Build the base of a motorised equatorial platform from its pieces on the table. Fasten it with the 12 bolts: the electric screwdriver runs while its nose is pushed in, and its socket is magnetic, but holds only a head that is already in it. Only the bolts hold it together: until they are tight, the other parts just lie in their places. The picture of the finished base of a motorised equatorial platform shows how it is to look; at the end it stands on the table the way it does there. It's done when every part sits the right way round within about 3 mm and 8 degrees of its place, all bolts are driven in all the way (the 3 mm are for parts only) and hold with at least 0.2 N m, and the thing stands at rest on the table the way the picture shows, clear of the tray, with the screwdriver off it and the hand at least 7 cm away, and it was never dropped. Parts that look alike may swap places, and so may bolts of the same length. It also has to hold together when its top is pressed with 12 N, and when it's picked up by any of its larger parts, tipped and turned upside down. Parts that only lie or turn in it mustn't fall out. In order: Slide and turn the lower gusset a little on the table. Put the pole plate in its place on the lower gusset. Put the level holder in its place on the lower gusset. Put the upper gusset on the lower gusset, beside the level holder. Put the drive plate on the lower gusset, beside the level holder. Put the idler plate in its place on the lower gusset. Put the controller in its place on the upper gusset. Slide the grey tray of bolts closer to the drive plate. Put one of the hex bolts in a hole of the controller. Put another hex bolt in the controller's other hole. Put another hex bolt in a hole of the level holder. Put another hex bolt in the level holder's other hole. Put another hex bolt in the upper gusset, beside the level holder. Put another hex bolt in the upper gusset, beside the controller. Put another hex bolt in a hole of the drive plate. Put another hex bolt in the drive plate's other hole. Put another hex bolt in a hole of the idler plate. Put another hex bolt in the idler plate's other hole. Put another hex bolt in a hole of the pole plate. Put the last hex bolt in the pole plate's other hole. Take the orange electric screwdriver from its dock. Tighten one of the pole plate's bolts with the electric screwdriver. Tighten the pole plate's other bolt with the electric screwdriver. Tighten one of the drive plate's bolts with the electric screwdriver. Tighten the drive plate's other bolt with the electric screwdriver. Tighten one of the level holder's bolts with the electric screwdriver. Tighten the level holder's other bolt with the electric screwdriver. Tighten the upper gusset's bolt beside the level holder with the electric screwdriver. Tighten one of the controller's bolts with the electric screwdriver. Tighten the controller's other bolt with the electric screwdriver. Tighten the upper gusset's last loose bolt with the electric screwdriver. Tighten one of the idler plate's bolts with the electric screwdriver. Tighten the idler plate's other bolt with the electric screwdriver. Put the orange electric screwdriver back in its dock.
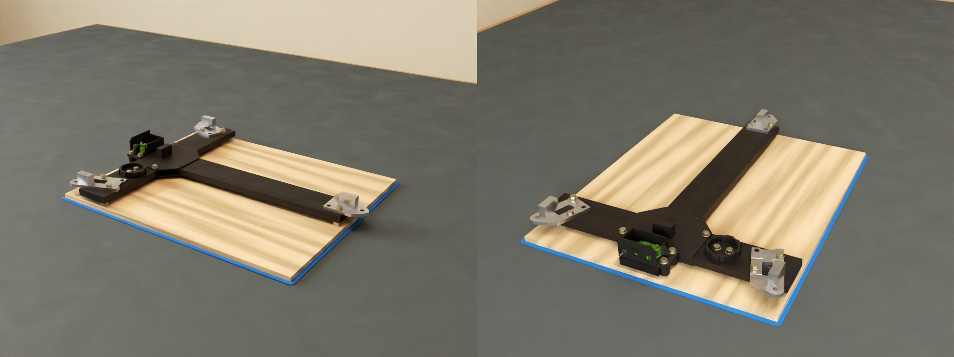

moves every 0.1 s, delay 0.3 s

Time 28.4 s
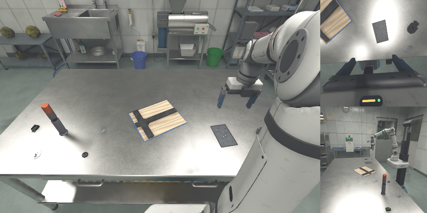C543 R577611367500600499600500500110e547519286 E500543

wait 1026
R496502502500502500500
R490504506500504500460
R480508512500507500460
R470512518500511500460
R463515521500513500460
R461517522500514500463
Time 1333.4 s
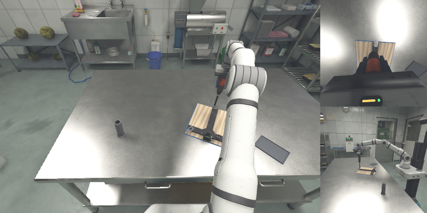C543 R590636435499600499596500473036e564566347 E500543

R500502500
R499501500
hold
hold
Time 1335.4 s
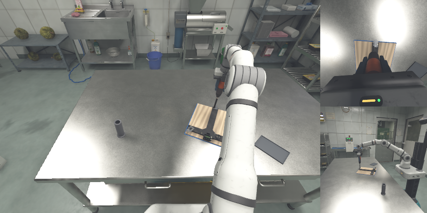C543 R590641435500600499596500473036e563566347 E500543

hold
R500503500
hold
hold
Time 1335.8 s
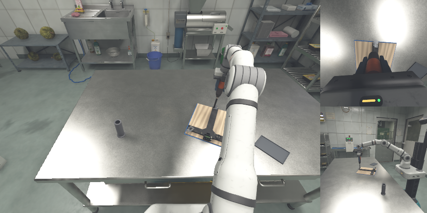C543 R590641435500600498596500473036e564567348 E500543

R500502500
hold
hold
hold
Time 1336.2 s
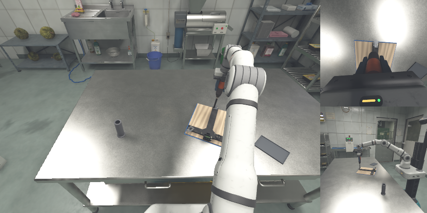C543 R590641435500600499596500473036e564566347 E500543

hold
hold
hold
hold
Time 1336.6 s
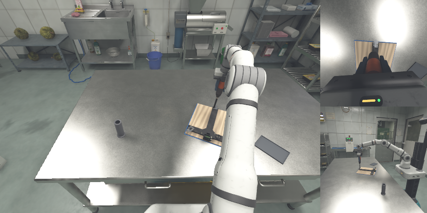C543 R590641435500600499596500473036e564566347 E500543

R500503500
hold
R500504500
hold
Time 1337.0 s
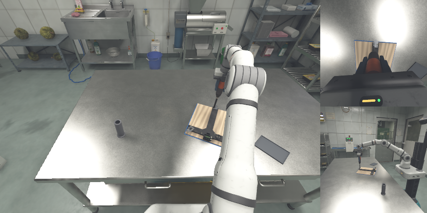C543 R590641435500600499596500473036e564566347 E500543

hold
hold
hold
R500504500
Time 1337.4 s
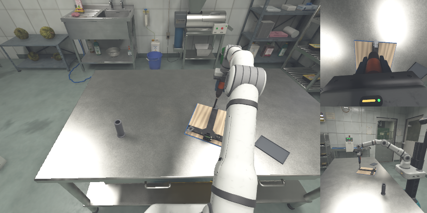C543 R590641435500600499596500473036e564566347 E500543

hold
hold
hold
hold
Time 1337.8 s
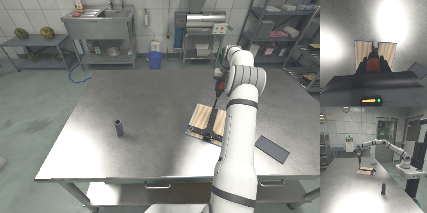C543 R590641435500600499596500473036e564566348 E500543

hold
hold
hold
hold
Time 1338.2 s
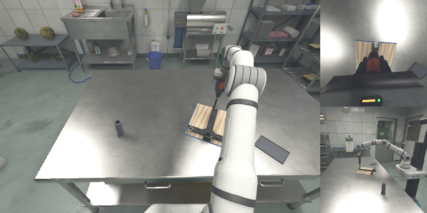C543 R590641435500600499596500473036e564566348 E500543

hold
R500504500
hold
hold
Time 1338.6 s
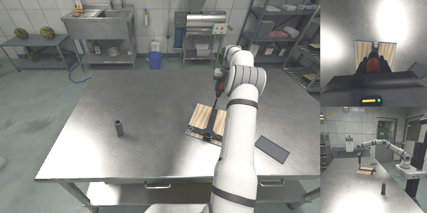C543 R590641435500600499596500473036e564566347 E500543

hold
hold
hold
hold
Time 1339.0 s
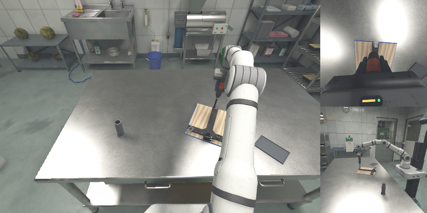C543 R590641435500600499596500473036e564566347 E500543

hold
hold
hold
hold
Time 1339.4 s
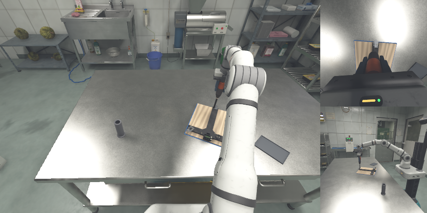C543 R590641435500600499596500473036e564566347 E500543

R500504500
hold
hold
hold
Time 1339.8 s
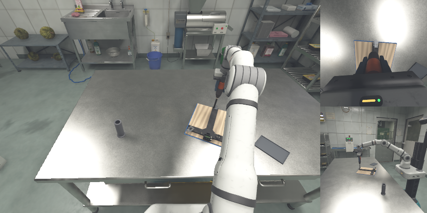C543 R590642435500600499596500473036e564566348 E500543

hold
hold
hold
hold
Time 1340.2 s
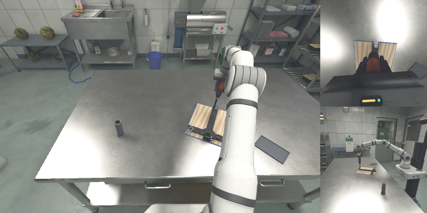C543 R590642435500600499596500473036e564567348 E500543

hold
hold
hold
R500503500
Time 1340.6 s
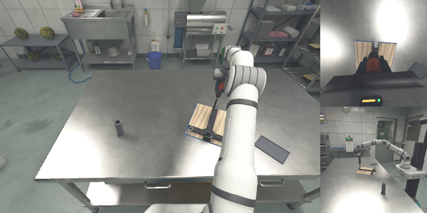C543 R590642435500600499596500473036e564567348 E500543

hold
hold
hold
hold
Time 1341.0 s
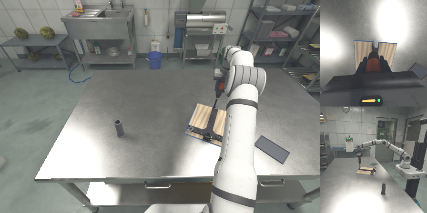C543 R590642435500600499596500473036e564567348 E500543

hold
hold
hold
hold
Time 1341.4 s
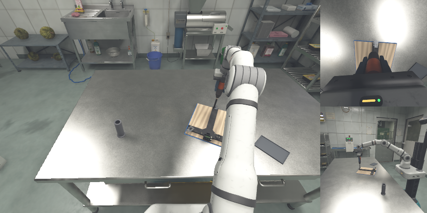C543 R590642435500600499596500473036e564567348 E500543

hold
hold
hold
hold
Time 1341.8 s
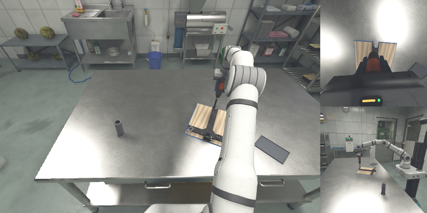C543 R590642435500600499596500473036e564567348 E500543

hold
hold
hold
hold
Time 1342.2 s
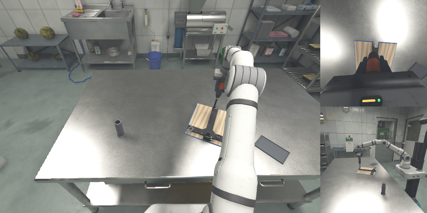C543 R590642435500600499596500473036e564567348 E500543

hold
hold
hold
hold
